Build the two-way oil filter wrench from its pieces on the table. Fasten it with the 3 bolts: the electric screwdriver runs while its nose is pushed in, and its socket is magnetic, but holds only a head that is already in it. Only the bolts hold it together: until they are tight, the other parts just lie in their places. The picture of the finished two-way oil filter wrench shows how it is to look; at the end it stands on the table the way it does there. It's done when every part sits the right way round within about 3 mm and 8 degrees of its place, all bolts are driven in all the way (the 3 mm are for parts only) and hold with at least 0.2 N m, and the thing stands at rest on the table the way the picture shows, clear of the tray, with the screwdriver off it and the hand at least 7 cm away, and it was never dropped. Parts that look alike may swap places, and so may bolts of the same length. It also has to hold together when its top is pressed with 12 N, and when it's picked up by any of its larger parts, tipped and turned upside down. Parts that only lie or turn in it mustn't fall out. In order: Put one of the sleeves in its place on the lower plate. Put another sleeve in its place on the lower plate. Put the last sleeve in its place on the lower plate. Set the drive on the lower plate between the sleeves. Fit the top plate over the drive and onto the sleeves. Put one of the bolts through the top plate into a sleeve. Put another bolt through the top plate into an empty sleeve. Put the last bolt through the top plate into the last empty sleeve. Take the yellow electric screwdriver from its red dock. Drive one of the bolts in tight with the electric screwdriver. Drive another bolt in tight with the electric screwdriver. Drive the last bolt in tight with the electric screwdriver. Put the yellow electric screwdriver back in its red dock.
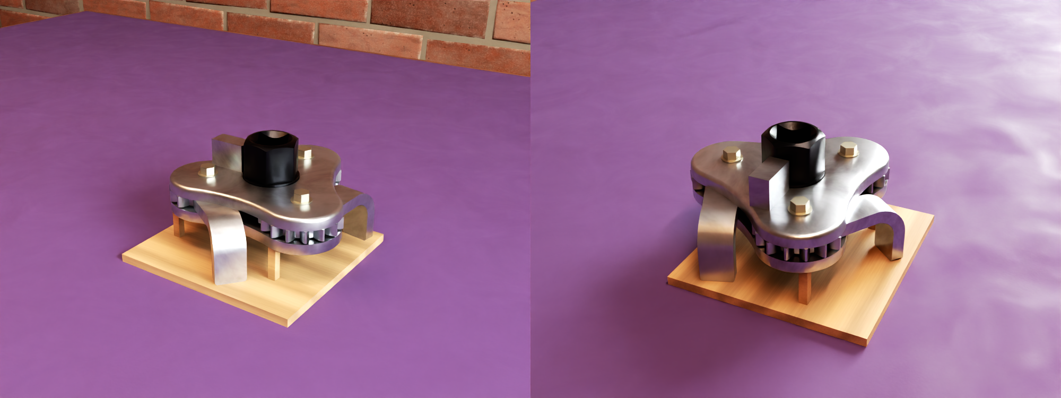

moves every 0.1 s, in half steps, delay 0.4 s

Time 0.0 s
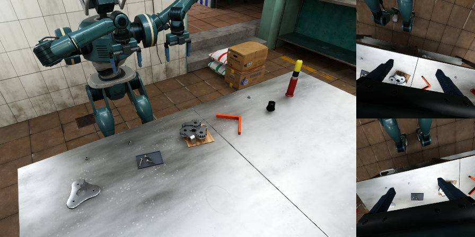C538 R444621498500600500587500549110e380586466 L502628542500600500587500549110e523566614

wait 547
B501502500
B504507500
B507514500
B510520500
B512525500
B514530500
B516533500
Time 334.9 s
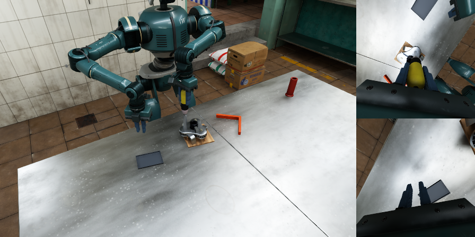C538 R458680457499600500598501482018e395606493 L509647467500600499437501578033e548592531

hold
hold
L500498500
L500478500
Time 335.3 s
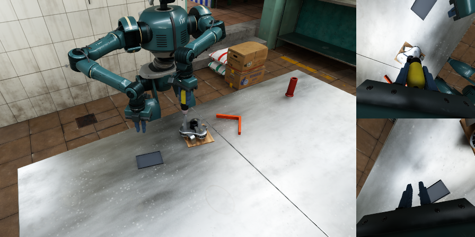C538 R458680457499600500598501482018e395606493 L509647467500600499437500578033e548592531

L500458500
L504438500
L526444503496500503500
L554468502494500506500
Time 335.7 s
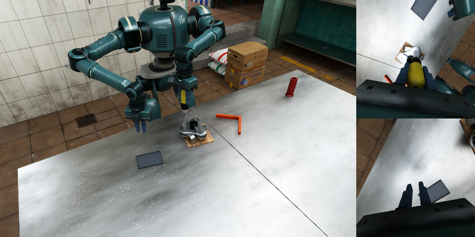C538 R458680457499600500598501482018e395606493 L509646467500600499437500578033e548591532

L574488501493500510500
L580496502493500510500
L580500504493500510500
L573504503493500510500
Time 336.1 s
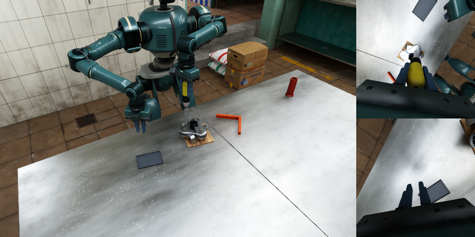C538 R458680457500600500598500482018e395606493 L514636467498600497437501578033e553586533

L555514503495500509500
L530524500
L509522500500500500500
L502510501
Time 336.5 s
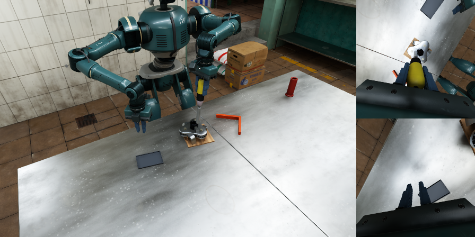C538 R458680457499600500598500482018e395606493 L530636468491599492437501578033e570587539

hold
hold
hold
hold
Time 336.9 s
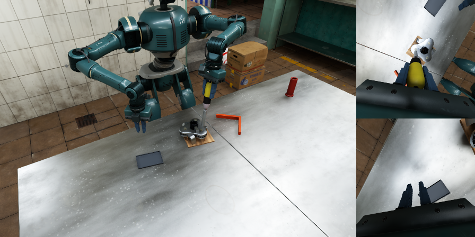C538 R458680457499600500598501482018e395606493 L534640468489599491437500578033e574589540

hold
hold
hold
hold
L500498500
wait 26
L498498499
L497500496
L494502494
L494504494
L494504494
L496506495
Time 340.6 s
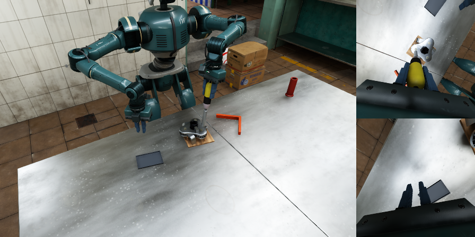C538 R458680457499600500598501482018e395606493 L534640468489599491437500578033e573589540

L496506498
L498506499
L500506500
L500508500
